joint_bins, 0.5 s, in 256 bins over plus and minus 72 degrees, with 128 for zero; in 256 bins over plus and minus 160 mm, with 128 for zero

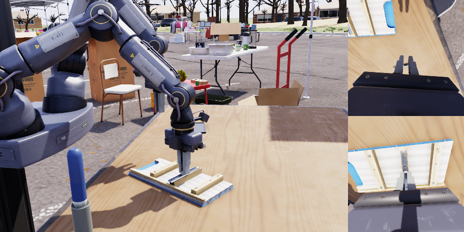R joints -38 78 -46 75 37 47 116, 552 -57 806, 0 0 -100, 85 -53 0, 7. L joints -39 39 -41 112 7 39 49, 422 171 932, 0 0 -100, -76 64 0, 12. Torso joints 553. Base. Camera 738 -965 1231, -22 94 -27, 98 22 -4

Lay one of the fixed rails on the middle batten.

129 128 128 127 128 129 129 1 128 128 128 128 128 128 128 28 128 128 128 128
